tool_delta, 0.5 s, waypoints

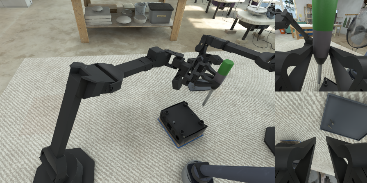R 343 543 628, -6 92 -39, 91 22 37, 22. L 292 352 391, 84 10 -54, -54 -1 -84, 32. Camera 625, 3 73 68, 100 -5 0

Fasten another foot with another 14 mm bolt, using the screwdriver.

R477481478527460534499 L520437456535500497495
